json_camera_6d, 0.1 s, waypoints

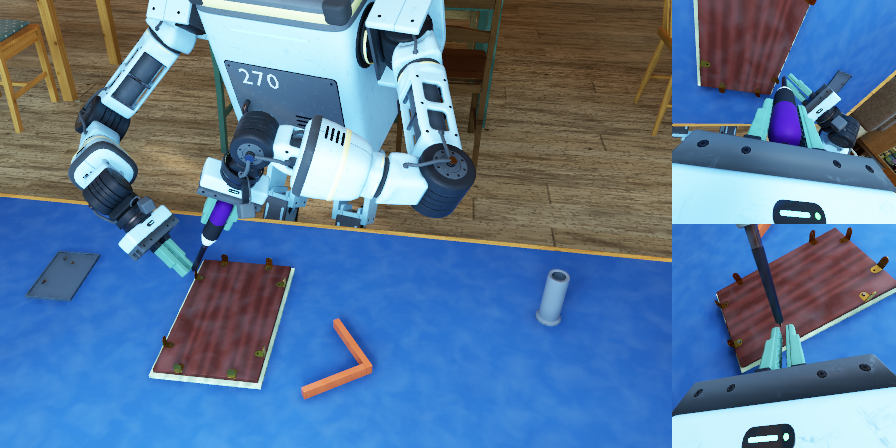R -299 86 1263, 68 72 13, -42 53 -73, 8. L -213 -9 1148, -42 59 69, -91 -28 -31, 32. Base. Camera 878, 0 -81 -59
{"right": {"position": [-0.299, 0.086, 1.263], "rotation": [0.595, -0.448, -0.667, -0.421, 0.533, -0.734], "gripper": 0.008}, "left": {"position": [-0.213, -0.009, 1.148], "rotation": [-0.013, 0.753, -0.658, -0.909, -0.283, -0.306], "gripper": 0.032}, "base": [0.000, 0.000, 0.000]}

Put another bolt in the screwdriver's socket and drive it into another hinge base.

{"right": {"position": [-0.363, 0.071, 1.283], "rotation": [0.650, -0.280, -0.706, -0.488, 0.559, -0.671], "gripper": 0.010}, "left": {"position": [-0.176, -0.023, 1.156], "rotation": [-0.153, 0.659, -0.736, -0.953, -0.295, -0.066], "gripper": 0.000}, "base": [0.000, 0.000, 0.000]}
